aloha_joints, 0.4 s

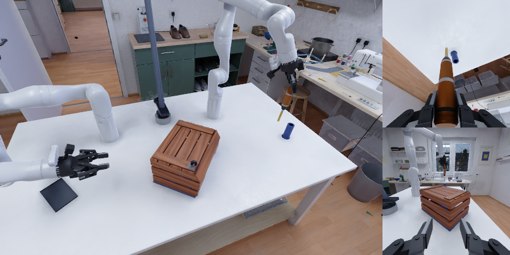R joints -74 74 -60 98 -14 72 121, 422 -340 199, 0 99 -15, 100 0 0, 50. L joints -9 -2 10 106 22 58 131, 401 548 356, 22 40 -89, -86 50 1, 31. Camera 1016 -216 807, -71 29 -64, 36 93 3
[-0.160, -0.042, 0.172, 1.852, 0.377, 1.006, 2.280, 0.36, -1.299, 1.298, -1.039, 1.716, -0.246, 1.257, 2.105, 0.59]

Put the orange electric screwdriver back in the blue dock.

[-0.276, 0.067, 0.292, 1.815, 0.339, 0.874, 2.379, 0.01, -1.298, 1.298, -1.039, 1.715, -0.246, 1.258, 2.105, 0.59]
